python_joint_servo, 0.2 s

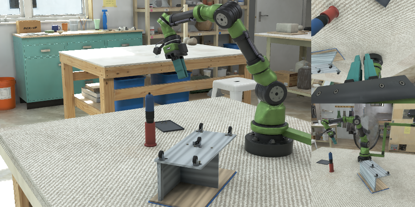R joints 16 28 -62 88 -24 129 112, 186 -285 252, -10 39 -92, -86 -50 -12, 12. Camera 1087 1149 540, -46 -85 -23, -88 48 -2
arm.servo_j([0.282, 0.487, -1.083, 1.532, -0.418, 2.257, 1.949])
arm.gripper.move(0.012)

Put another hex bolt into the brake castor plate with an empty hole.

arm.servo_j([0.359, 0.617, -1.171, 1.532, -0.215, 2.140, 2.102])
